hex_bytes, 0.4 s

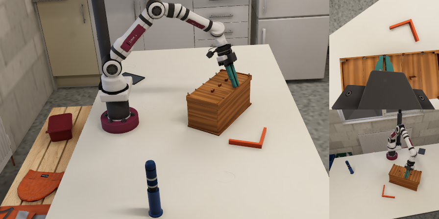R 246 812 1623, 28 92 -29, -71 0 -70, 6. Camera 975, -4 49 87, 100 8 0

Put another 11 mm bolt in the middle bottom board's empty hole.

800800800800800800BCA
